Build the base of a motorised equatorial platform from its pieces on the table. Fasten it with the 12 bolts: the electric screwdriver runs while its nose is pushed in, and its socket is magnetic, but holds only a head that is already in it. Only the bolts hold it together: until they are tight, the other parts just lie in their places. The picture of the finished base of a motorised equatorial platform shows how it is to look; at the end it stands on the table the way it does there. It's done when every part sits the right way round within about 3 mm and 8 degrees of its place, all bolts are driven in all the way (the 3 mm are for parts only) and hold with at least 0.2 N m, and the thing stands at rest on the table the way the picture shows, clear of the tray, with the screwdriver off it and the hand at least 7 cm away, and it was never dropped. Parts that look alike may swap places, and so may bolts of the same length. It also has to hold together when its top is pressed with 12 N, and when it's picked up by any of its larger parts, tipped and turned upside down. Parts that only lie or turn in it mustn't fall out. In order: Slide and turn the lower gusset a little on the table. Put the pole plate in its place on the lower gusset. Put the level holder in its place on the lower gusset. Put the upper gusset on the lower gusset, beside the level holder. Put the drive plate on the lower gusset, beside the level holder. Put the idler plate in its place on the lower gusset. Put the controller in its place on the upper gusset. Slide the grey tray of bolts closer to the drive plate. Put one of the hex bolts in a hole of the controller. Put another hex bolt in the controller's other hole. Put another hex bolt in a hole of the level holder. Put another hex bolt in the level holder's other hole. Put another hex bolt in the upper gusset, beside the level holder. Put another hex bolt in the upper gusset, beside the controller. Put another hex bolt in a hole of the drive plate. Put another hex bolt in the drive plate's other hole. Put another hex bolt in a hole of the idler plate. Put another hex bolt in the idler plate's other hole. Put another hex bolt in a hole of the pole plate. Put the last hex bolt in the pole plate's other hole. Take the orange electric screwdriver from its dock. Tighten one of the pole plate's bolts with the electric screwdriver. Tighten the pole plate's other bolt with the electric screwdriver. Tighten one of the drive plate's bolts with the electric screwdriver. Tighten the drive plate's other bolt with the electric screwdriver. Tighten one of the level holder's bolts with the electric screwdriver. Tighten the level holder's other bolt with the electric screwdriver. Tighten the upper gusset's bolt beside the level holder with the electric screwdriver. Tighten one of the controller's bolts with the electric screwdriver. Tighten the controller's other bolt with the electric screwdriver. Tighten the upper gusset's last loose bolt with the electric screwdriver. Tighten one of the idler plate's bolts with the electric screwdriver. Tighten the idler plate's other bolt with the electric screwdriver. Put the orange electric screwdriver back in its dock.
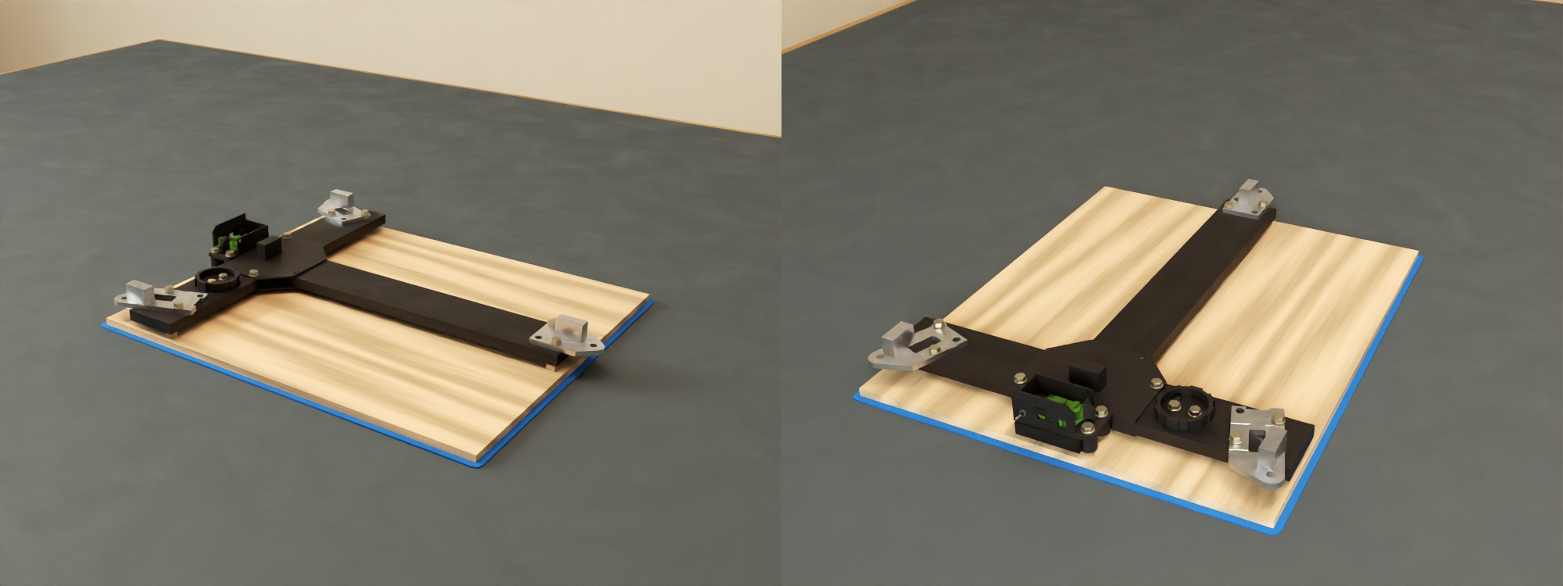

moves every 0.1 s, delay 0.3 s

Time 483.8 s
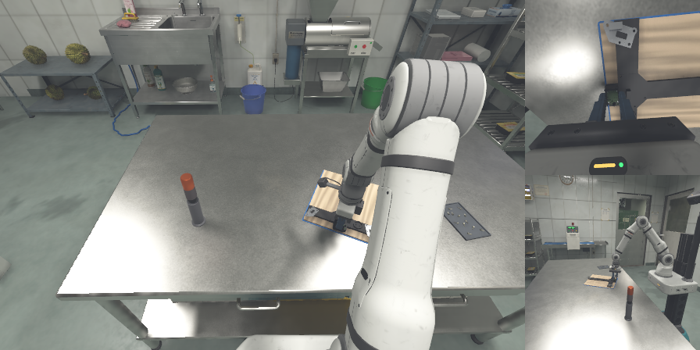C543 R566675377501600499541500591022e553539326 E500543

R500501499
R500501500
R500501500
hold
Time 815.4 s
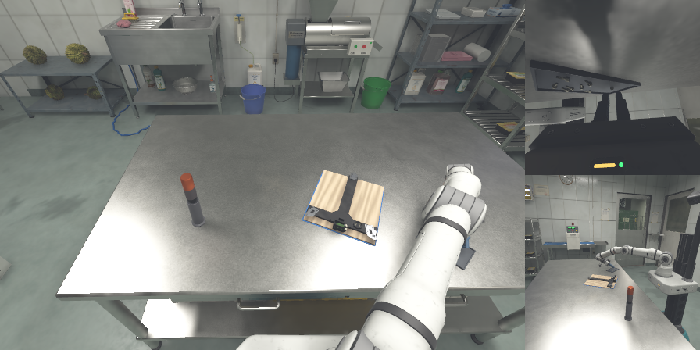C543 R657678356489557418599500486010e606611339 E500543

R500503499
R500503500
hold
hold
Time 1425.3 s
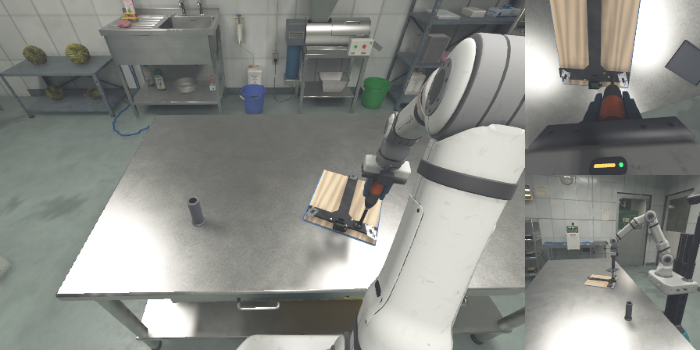C543 R584641377499600499596500473036e556527307 E500543

hold
hold
hold
R500503499
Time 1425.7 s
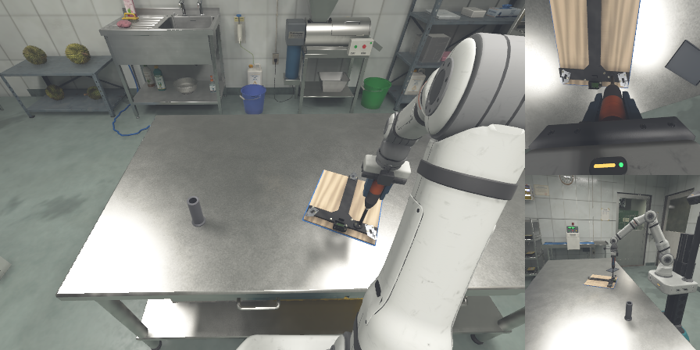C543 R584641377499600499596500473036e556527307 E500543

hold
hold
R501503499
hold
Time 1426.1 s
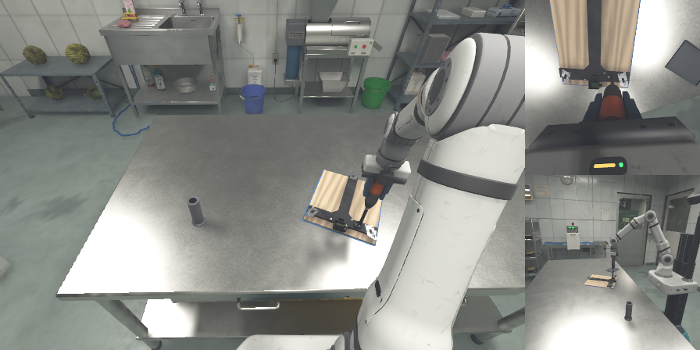C543 R584641377499600499596500473036e556527307 E500543

R501503500
hold
R500503500
R499503500
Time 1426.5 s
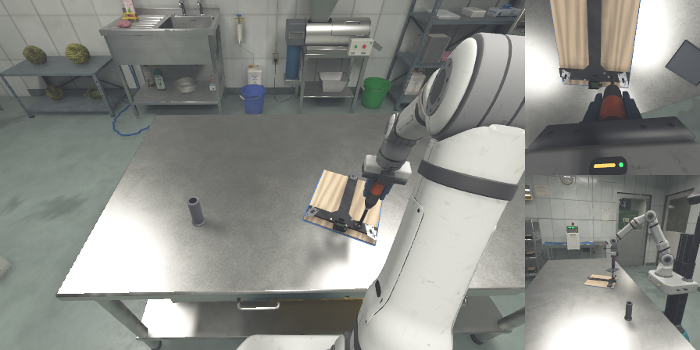C543 R584641377499600500596501473036e556527307 E500543

hold
hold
R499503499
hold
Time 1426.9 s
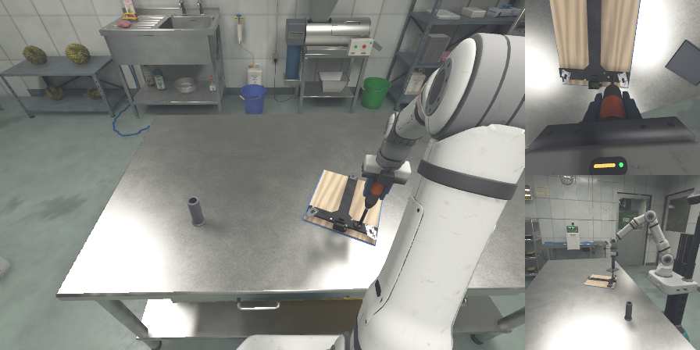C543 R584641377499600499596501473036e556527307 E500543

hold
R500503499
hold
hold
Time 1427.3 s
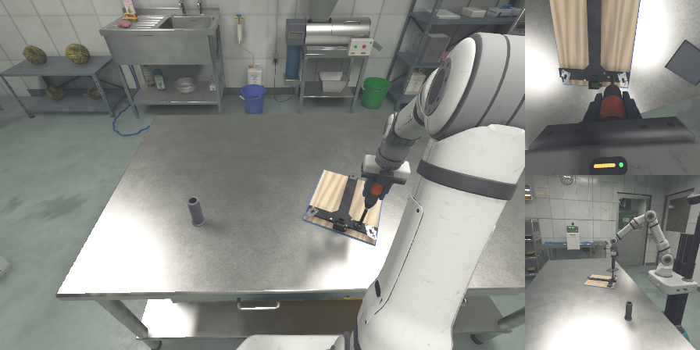C543 R583641377500600500596500473036e556527307 E500543

hold
hold
hold
hold
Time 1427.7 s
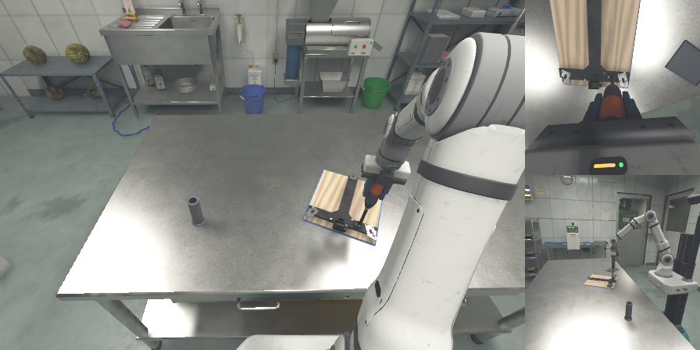C543 R583641377500600500596500473036e556527307 E500543

hold
hold
hold
hold
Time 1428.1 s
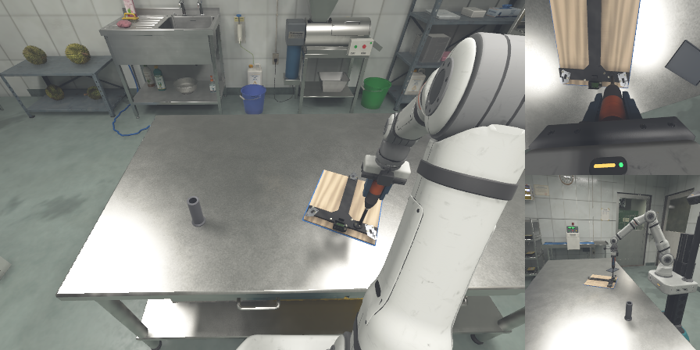C543 R583641377500600500596500473036e556527307 E500543

hold
hold
hold
R500501500
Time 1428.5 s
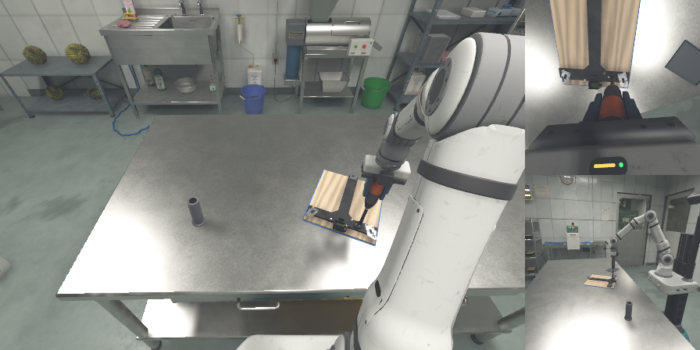C543 R583641377500600500596500473036e556527307 E500543

R501498499
R500494499
R500490499
R500485502
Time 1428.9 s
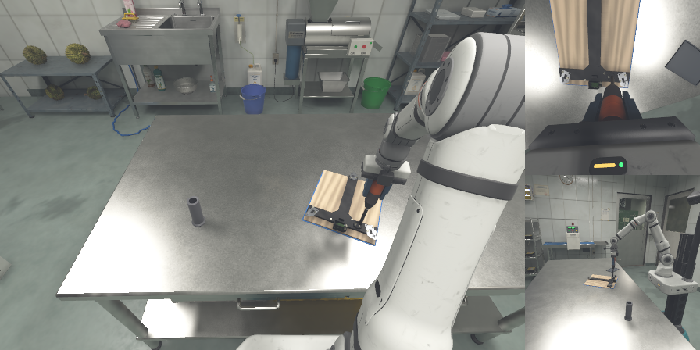C543 R583641377500600500596500473036e556527307 E500543

R501485504
R501489504
R501494503
R500496501
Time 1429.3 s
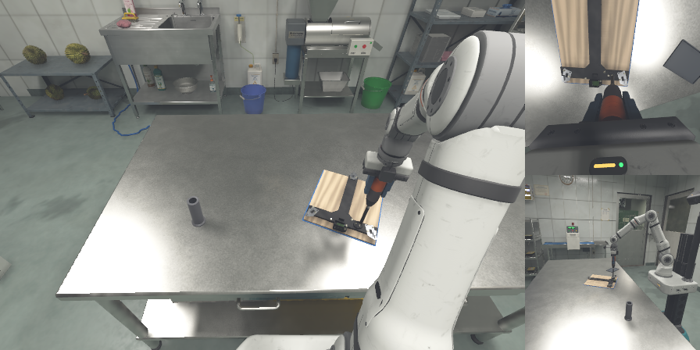C543 R584636377499600499596500473036e555526305 E500543

hold
hold
hold
hold
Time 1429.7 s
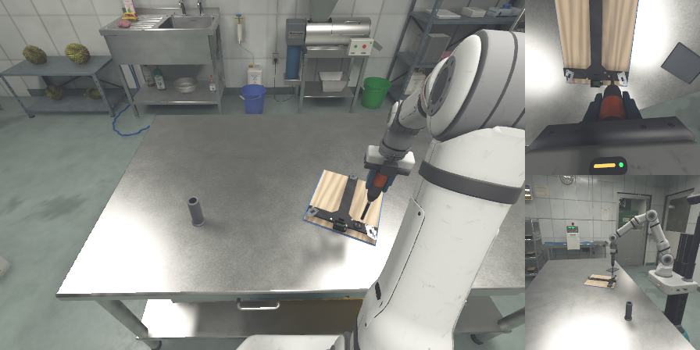C543 R584634378499600499596500473036e555526305 E500543

hold
hold
hold
hold
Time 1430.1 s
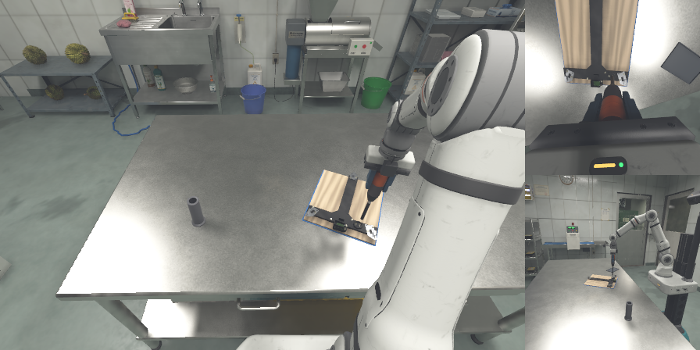C543 R584634378499600499596500473036e555526305 E500543

hold
hold
hold
hold
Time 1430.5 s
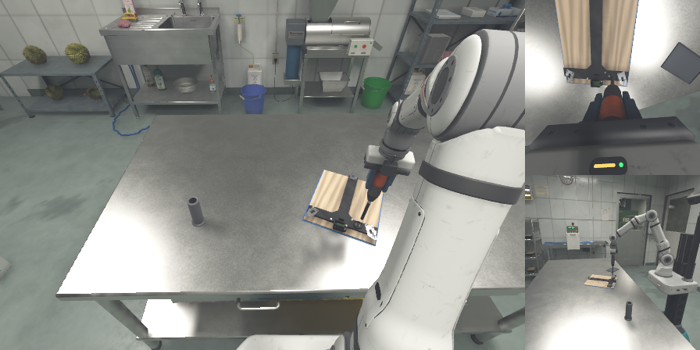C543 R584634378499600499596500473036e555526305 E500543

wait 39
R500499500
R500501499
R500504499
R499508498
R499510498
R499508498
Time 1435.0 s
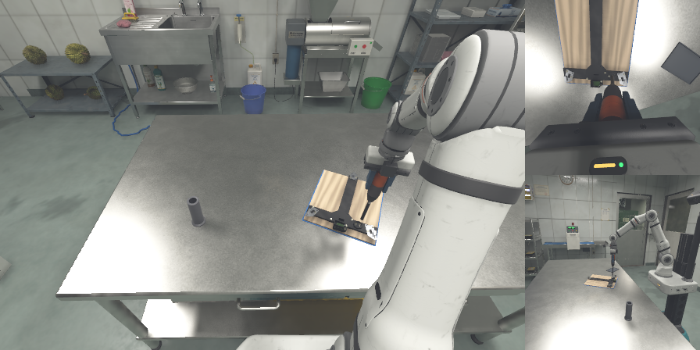C543 R584635378499600499596500473036e555526305 E500543

R499506498
R499504499
R500502500
R500501500
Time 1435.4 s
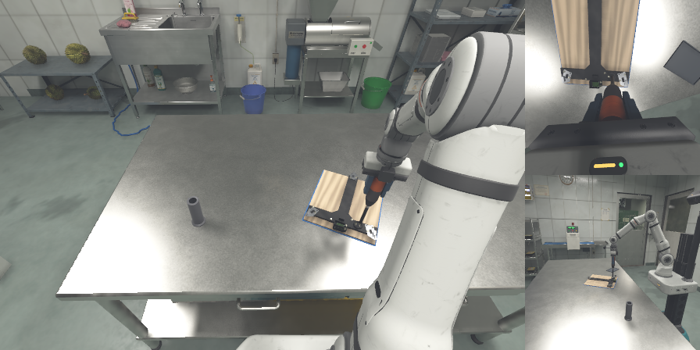C543 R583639377499600499596500473036e555527307 E500543

R500501500
R500500499
hold
R501500498
